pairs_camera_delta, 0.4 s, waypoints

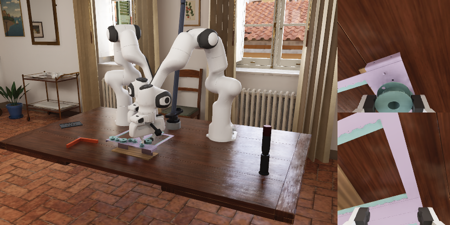R -148 82 1823, 2 96 26, 77 -18 62, 57. L -108 143 1587, 1 96 27, -79 17 -59, 40. Camera 669, -1 -96 -27

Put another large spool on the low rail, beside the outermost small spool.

R: position x=+25 y=-8 z=+36 rotation rx=-0.2 ry=-31.8 rz=-8.4 | L: position x=+0 y=+0 z=+0 rotation rx=+0.0 ry=+0.2 rz=+0.1 grip=-4
